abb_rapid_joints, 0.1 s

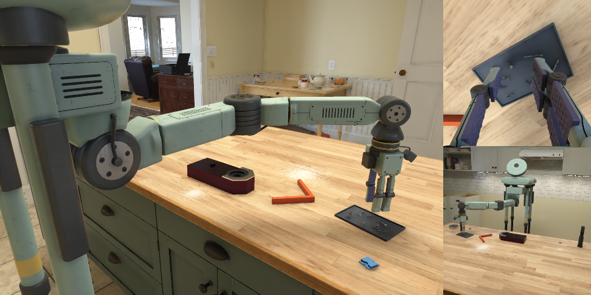R joints 1 93 91 56 87 91 -15, 812 -321 822, 0 0 -100, -67 -74 0, 40. Torso joints 619. Base. Camera -4 -515 1222, 69 65 -32, 68 -73 -1
MoveAbsJ [0.6,93.2,90.6,56.2,87.2,91.3,-15.0], vmax, fine, tool0;
g_MoveTo 40.3;
Set_torso [619.5];
Set_base [0.0,0.0,0.0];

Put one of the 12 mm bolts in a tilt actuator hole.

MoveAbsJ [0.2,93.4,90.2,56.9,87.1,91.8,-31.7], vmax, fine, tool0;
Set_torso [615.0];
Set_base [0.0,0.1,0.0];
